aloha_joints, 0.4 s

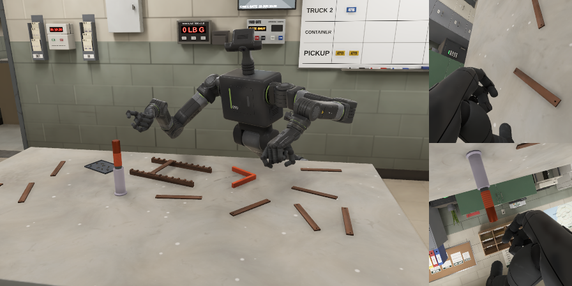R joints 54 20 -29 98 26 -42 -114, 709 -111 244, 95 -5 31, 22 82 -53, 18, tips 17 24 106, 17 70 107, 7 44 74, -10 40 66, -21 39 60. L joints 87 78 -66 83 94 -62 -31, 547 510 145, 12 16 -98, -87 50 -2, 28, tips 16 -17 108, 16 -77 109, 6 -44 73, -9 -40 65, -21 -39 59. Torso joints 180. Base. Camera 1555 1134 618, -70 -64 -31, -67 74 -1
[1.518, 1.368, -1.153, 1.447, 1.647, -1.087, -0.543, 0.29, 0.016, -0.017, 0.108, 0.016, -0.077, 0.109, 0.006, -0.044, 0.073, -0.009, -0.040, 0.065, -0.021, -0.039, 0.059, 0.951, 0.345, -0.502, 1.719, 0.451, -0.729, -1.984, 0.19, 0.017, 0.024, 0.106, 0.017, 0.070, 0.107, 0.007, 0.044, 0.074, -0.010, 0.040, 0.066, -0.021, 0.039, 0.060, 0.180, 0.000, 0.000, 0.000]

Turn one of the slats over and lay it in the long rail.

[1.483, 1.349, -1.151, 1.351, 1.696, -1.065, -0.689, 0.28, 0.016, -0.017, 0.106, 0.016, -0.076, 0.107, 0.006, -0.044, 0.075, -0.009, -0.040, 0.066, -0.021, -0.039, 0.059, 1.002, 0.358, -0.559, 1.711, 0.834, -0.746, -1.997, 0.19, 0.017, 0.024, 0.106, 0.017, 0.070, 0.107, 0.007, 0.044, 0.074, -0.010, 0.040, 0.066, -0.021, 0.039, 0.059, 0.180, 0.000, 0.000, 0.000]
